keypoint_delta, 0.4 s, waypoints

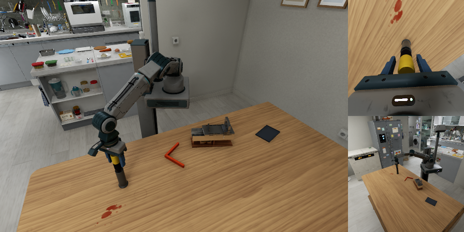R -268 641 534, 1 100 -1, -92 1 38, 58. Base. Camera 811, -1 59 81, 100 2 0

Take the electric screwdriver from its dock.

R498501500472501512534501486 B500500500
